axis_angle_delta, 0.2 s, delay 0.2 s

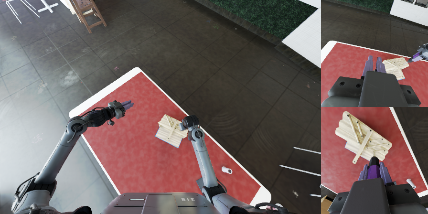R 363 -177 307, 0 0 -100, 28 -96 0, 31. L 480 190 504, 60 -60 -53, -71 -71 0, 13. Base. Head 0 69. Camera 216 0 1125, 36 0 -93, 0 -100 0

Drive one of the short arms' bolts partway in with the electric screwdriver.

right position: -0.2 0.0 -0.2; rotation: 0.00 1.00 0.02 0.3; gripper: 2.1
left position: 0.0 0.0 0.0
base: 0.0 0.0 0.0
head: 0.1 0.0
